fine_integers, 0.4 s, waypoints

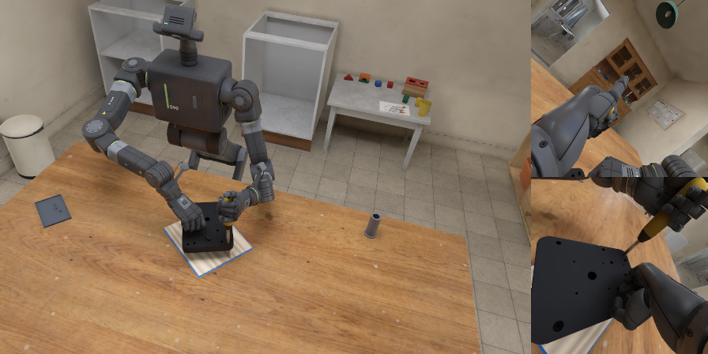R 467 196 93, 1 2 -100, 25 97 2, 4, tips 18 33 106, 18 61 108, 6 44 74, -10 40 66, -21 39 59. L 505 276 272, 43 -89 13, -87 -45 -20, 0, tips 69 -93 79, 22 -34 68, 6 -30 60, -11 -25 55, -29 -43 71. Base. Camera 1317 624 1126, -75 -17 -65, -27 96 7
46673,19573,9294,3969,31118,333,421,1787,3302,10597,1800,6063,10784,638,4382,7400,-952,3983,6574,-2093,3902,5939,50498,27630,27241,13638,-10641,17620,0,6862,-9340,7911,2152,-3442,6810,558,-2954,6033,-1119,-2525,5542,-2875,-4317,7120,0,0,0

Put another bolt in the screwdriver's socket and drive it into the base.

46689,19598,9271,3993,31105,349,426,1795,3308,10596,1800,6045,10774,633,4415,7354,-954,3986,6516,-2079,3897,5938,49597,27308,27153,12430,-11513,16318,53,6292,-9639,7939,2182,-3537,6320,546,-3267,5752,-1180,-2941,5139,-2876,-4273,6985,2,25,0
